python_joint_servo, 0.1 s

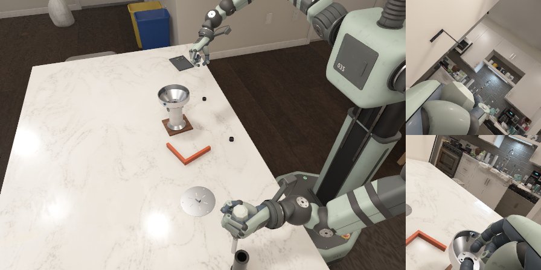R joints 148 63 5 96 0 -29 -55, 522 -341 1027, 2 45 -89, 94 30 17, 6, tips 15 26 90, 15 53 91, 5 37 62, -8 34 55. L joints 87 48 44 77 -60 34 0, 683 307 1081, 77 -61 20, -59 -80 -13, 0, tips 31 -53 86, 17 -31 65, 5 -27 61, -7 -24 57. Torso joints 769. Base. Camera 805 602 1613, -21 -68 -70, -95 30 -1
right.servo_j([2.582, 1.091, 0.079, 1.678, -0.007, -0.504, -0.952])
right.gripper.move(0.006)
right.move_thumb(0.015, 0.026, 0.090)
right.move_index(0.015, 0.053, 0.091)
right.move_middle(0.005, 0.037, 0.062)
right.move_ring(-0.008, 0.034, 0.055)
left.servo_j([1.510, 0.832, 0.767, 1.347, -1.054, 0.597, -0.001])
left.gripper.move(0.000)
left.move_thumb(0.031, -0.053, 0.086)
left.move_index(0.017, -0.031, 0.065)
left.move_middle(0.005, -0.027, 0.061)
left.move_ring(-0.007, -0.024, 0.057)
torso.move(0.769)
base.move(0.000, 0.000, 0.000)

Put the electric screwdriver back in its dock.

right.servo_j([2.583, 1.092, 0.078, 1.679, -0.006, -0.503, -0.953])
right.move_thumb(0.015, 0.027, 0.090)
left.servo_j([1.474, 0.823, 0.759, 1.334, -1.095, 0.610, -0.017])
left.move_thumb(0.029, -0.063, 0.080)
left.move_index(0.017, -0.036, 0.043)
left.move_middle(0.005, -0.037, 0.047)
left.move_ring(-0.008, -0.035, 0.041)
